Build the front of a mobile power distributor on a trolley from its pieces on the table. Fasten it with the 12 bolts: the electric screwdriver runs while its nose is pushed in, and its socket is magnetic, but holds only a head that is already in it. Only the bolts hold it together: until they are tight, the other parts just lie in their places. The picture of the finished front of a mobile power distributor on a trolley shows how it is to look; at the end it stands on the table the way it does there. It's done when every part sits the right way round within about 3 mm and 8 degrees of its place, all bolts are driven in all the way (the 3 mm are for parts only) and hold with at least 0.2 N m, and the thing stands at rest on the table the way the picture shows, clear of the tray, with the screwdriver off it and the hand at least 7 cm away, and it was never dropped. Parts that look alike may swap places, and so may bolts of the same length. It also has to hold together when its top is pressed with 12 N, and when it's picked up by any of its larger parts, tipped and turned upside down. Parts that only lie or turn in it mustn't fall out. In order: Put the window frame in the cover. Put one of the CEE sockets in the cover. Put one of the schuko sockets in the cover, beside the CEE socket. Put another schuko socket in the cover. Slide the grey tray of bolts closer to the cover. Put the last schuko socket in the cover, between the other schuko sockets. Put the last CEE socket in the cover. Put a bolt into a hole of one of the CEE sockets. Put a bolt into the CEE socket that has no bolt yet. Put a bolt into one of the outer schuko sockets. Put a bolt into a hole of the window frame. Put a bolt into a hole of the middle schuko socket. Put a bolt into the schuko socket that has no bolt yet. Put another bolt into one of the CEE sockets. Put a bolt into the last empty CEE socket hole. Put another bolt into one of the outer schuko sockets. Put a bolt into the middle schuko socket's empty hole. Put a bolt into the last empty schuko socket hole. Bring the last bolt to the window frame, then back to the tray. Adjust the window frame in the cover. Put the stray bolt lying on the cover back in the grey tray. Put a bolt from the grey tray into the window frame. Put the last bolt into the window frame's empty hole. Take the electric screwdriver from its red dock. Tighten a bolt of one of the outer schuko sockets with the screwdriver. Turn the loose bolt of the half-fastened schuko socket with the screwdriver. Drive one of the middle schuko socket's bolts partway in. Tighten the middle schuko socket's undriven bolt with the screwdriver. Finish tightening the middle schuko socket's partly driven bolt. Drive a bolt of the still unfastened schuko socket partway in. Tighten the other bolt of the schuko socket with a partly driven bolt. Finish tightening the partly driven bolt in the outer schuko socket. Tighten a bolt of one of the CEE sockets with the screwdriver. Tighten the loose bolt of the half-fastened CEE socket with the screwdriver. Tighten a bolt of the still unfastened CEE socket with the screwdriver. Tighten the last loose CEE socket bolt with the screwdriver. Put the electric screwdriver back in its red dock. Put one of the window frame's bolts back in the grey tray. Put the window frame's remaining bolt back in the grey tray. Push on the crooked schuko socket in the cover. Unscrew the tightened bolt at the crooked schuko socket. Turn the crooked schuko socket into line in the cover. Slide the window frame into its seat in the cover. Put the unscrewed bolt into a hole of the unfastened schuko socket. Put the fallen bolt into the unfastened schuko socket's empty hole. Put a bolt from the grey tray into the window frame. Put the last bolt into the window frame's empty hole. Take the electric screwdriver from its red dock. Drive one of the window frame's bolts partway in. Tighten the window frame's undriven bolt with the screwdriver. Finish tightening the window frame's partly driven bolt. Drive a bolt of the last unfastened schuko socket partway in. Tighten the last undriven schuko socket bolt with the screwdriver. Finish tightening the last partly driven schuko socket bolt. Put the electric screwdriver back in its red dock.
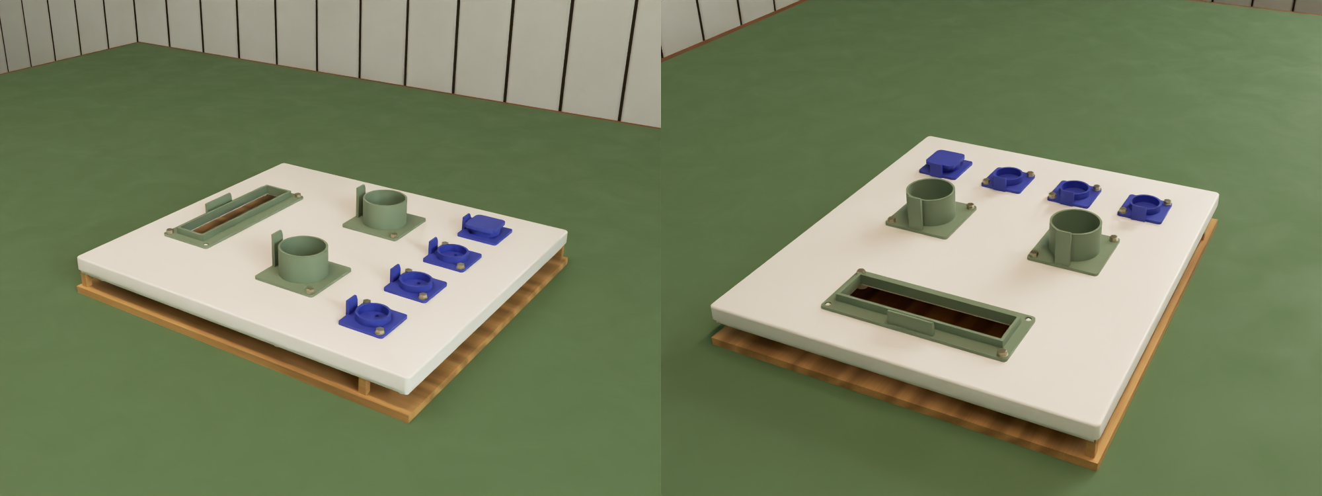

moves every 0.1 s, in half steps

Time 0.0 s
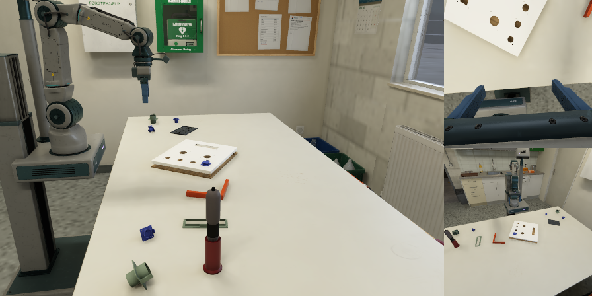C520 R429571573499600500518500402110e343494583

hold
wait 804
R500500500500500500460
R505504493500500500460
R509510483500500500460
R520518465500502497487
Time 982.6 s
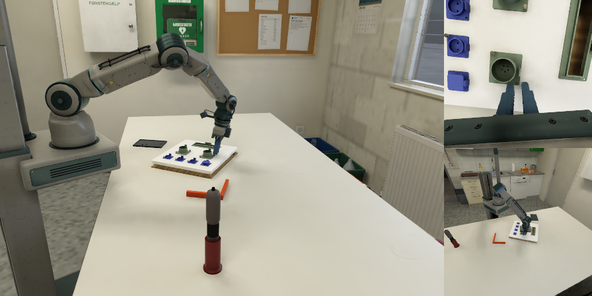C520 R497632590484599503520500598012e461522535

R502464531500478489500
R501464551499464482500
R500470571501450475500
R497480585503440470500e481484545
R491488590506436468500
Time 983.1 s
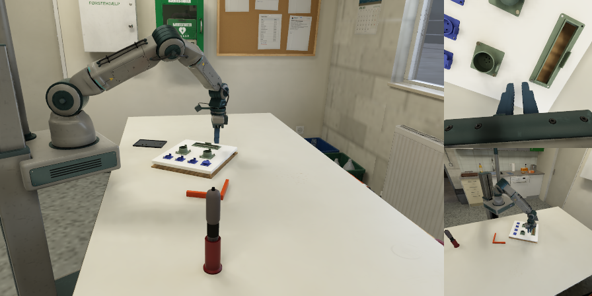C520 R497625604501600502484499599012e457516544

R481494591511434468500
R471496589515434469500
R461498585518434472500
R452498577521434473500
R439498570524434475500
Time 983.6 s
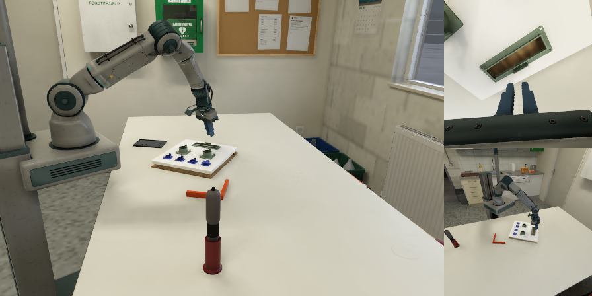C520 R491624625520596519436498577012e452512552

R427500562528434480500
R427502551527440486500
R436502534523452490500
R445504523519460494500e463474542
R448504518516464496500e442468567
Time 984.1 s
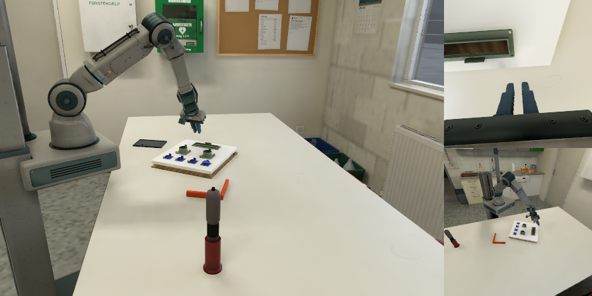C520 R473625638515585551405498531012e446505558

R439504516521460497500e445476564
R413504512527448497500
R401506505531440498500
R388510494532436503500
R386516486531438507500
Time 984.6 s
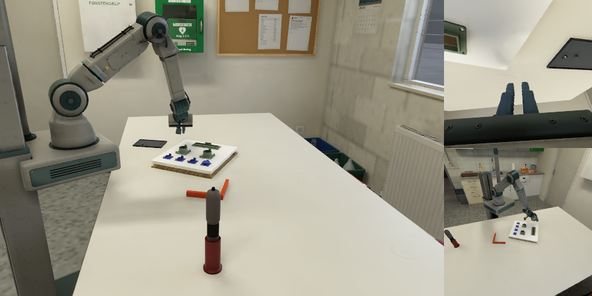C520 R451626640488570570401499484012e441505566

R390522479531440510500e550554484
R405528476526446511500
R424530477519458509500
R447526484512470508500
R469520490507484505500
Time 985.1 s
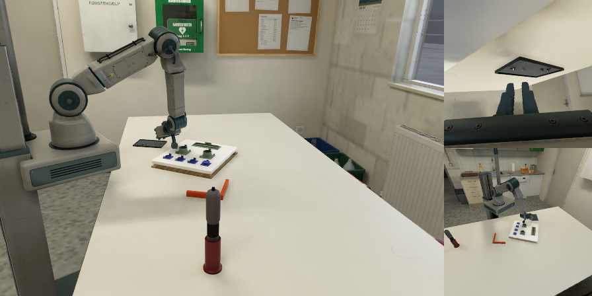C520 R428633635453554570417500445012e450518565

R487512495503492503500
R496506498
hold
hold
hold
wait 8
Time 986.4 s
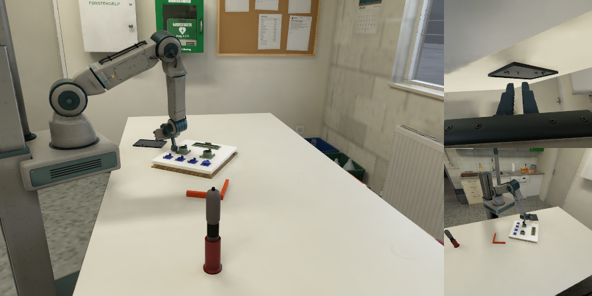C520 R427635635450552569419499442012e451520565

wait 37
R499500501
R495504507
R491510514
R484518523500498500500
R478522529
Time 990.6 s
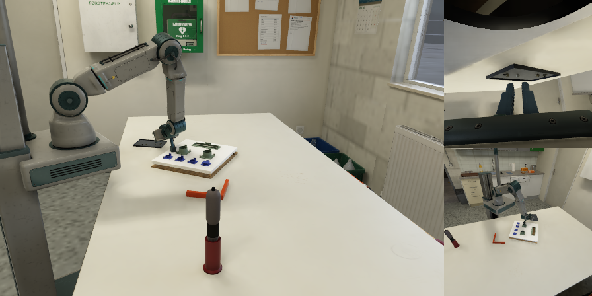C520 R425637637450552569419499442012e451522567

R476522530
R481518526
R485516519
R489512515
R494508508
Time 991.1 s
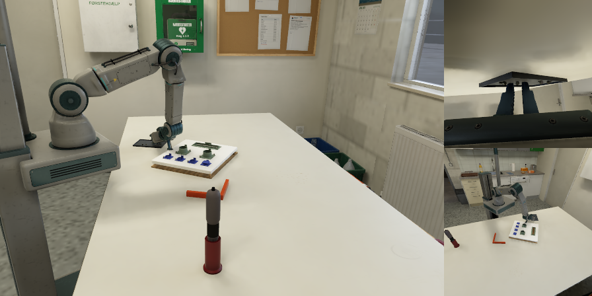C520 R420641644449552569419499441012e451527572

R497504506
hold
hold
hold
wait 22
R500500500500498500488
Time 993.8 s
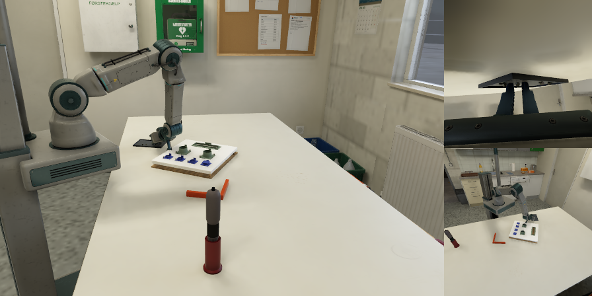C520 R420642644450552569419499441012e451528573

hold
hold
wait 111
R500498500
R501494499
R502488496500502500500
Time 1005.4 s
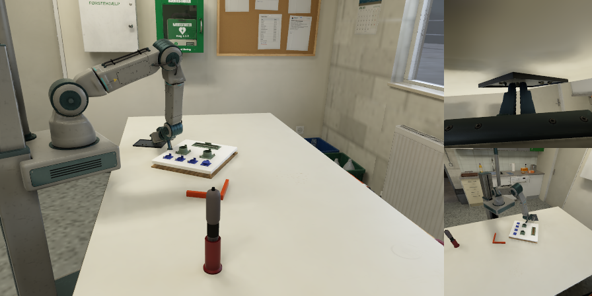C520 R420642644449552568420499441006e450528573

R505478493497502503500
R510470488491504505500
R521462475480510511500
R530458462468518516500
R542458448458526522500
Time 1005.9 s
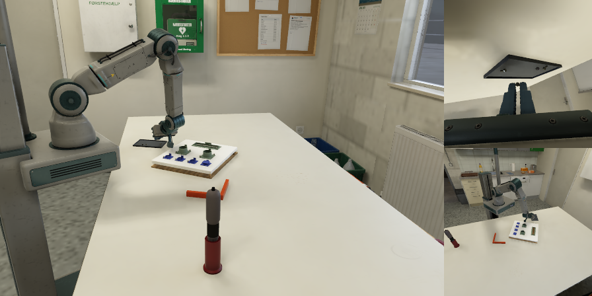C520 R424633639450558565416486448006e446516570

R551466440451530526500
R558476433445536526500
R562482429444540525500
R565488426444542522500
R568490426447546519500
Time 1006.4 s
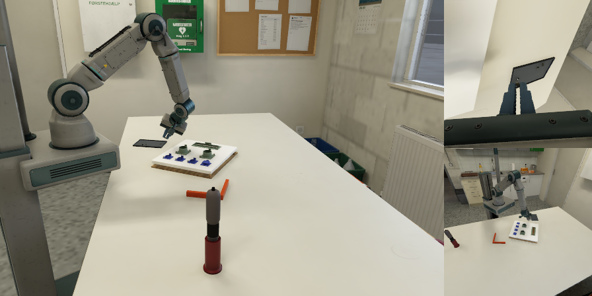C520 R439627621455574550413452493006e436503570

R567494428447548516500
R565492426449550512500
R564490428450552511500
R565488426452554509500
R565488426453556505500
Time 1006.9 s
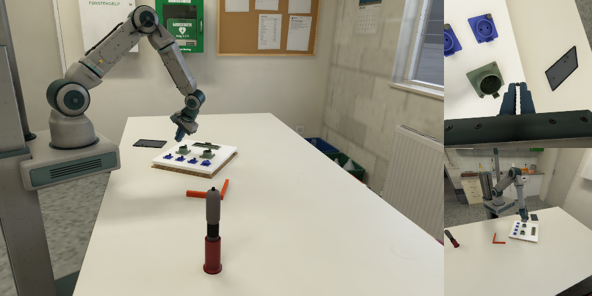C520 R454624604463586534427450547006e430499573

R567488428453556502500
R561492430456558500500
R558500430458560498500
R558506430461562496500
R557514431465558494500
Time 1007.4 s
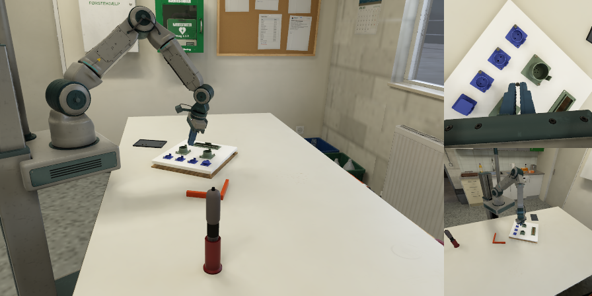C520 R471622584476596513471480594006e427501578

R546524438469550493500
R535534449475542493500
R523538466483528494500
R512536481492516497500
R506526492496508498500
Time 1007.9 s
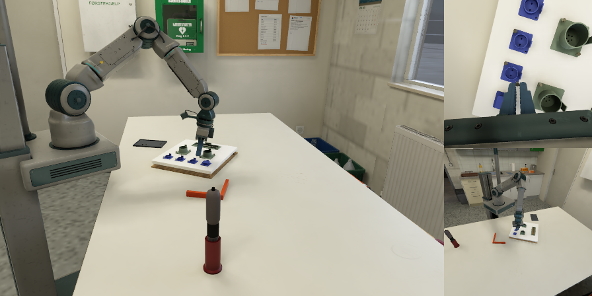C520 R479630573483598501503499600006e430509584

R503518497
hold
hold
hold
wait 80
R500502500
